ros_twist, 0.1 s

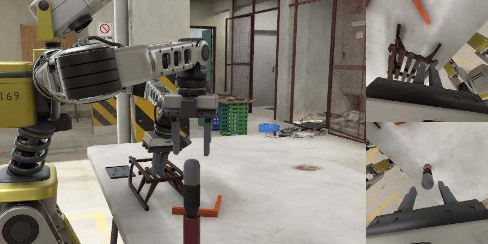R 312 -345 249, 0 0 -100, 87 -50 0, 56. L 319 -34 115, -12 25 -96, -97 -22 7, 11. Base. Camera 22 -1134 447, 32 93 -16, 95 -32 0

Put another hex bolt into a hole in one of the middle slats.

right_twist: {linear: {x: 0.000, y: 0.000, z: 0.000}, angular: {x: 0.00, y: 0.00, z: 0.00}}
right_gripper: {position: 0.056}
left_twist: {linear: {x: -0.014, y: 0.066, z: 0.156}, angular: {x: -0.35, y: -0.07, z: -0.44}}
left_gripper: {position: 0.011}
cmd_vel: {linear: {x: 0.000, y: 0.000}, angular: {z: 0.00}}
